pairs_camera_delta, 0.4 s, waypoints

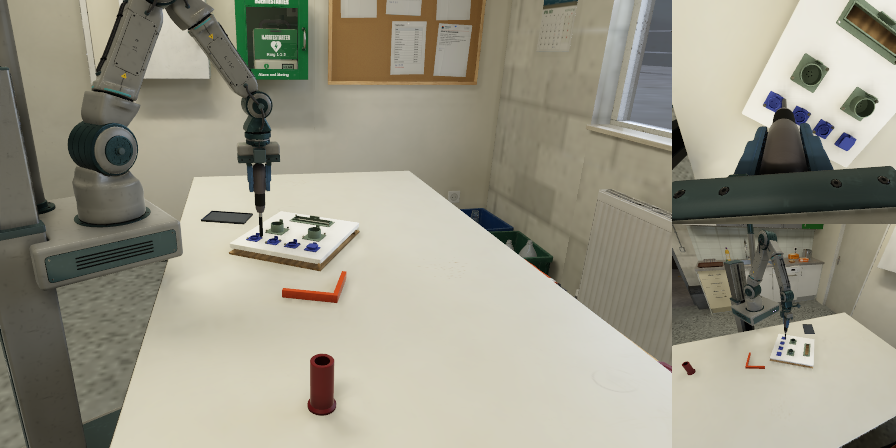R -211 -103 1390, -2 94 35, 97 -6 23, 34. Base. Camera 569, 2 -94 -34

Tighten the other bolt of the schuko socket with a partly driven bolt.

position x=+0 y=+4 z=+1 rotation rx=-0.1 ry=+0.1 rz=-0.2 grip=-10
